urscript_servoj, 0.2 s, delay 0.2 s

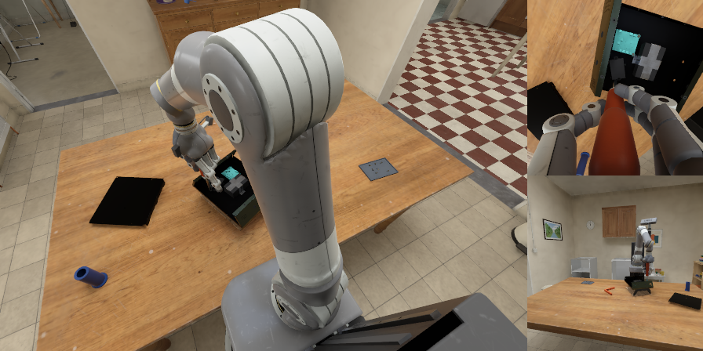R joints -24 12 -11 110 -15 67 138, 519 115 214, 1 0 -100, -82 -58 -1, 18, tips 0 -22 175, 30 7 177, 0 19 177, -30 94 176. Torso joints 672. Base. Camera 8 125 774, 56 -26 -79, -42 -91 0
servoj([-0.4182, 0.2136, -0.1948, 1.9282, -0.2692, 1.1717, 2.4101])
rq_move(225)
set_thumb([0.000, -0.022, 0.175])
set_index([0.030, 0.007, 0.177])
set_middle([0.000, 0.019, 0.177])
set_ring([-0.030, 0.094, 0.176])
set_torso([0.672])
set_base([0.000, 0.000, 0.0000])

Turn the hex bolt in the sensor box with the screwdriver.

servoj([-0.3658, 0.2035, -0.1447, 1.9424, -0.2786, 1.1641, 1.9741])
rq_move(250)
set_thumb([0.000, 0.002, 0.165])
set_index([0.030, -0.005, 0.172])
set_middle([0.000, -0.006, 0.166])
set_base([0.000, 0.000, -0.0003])
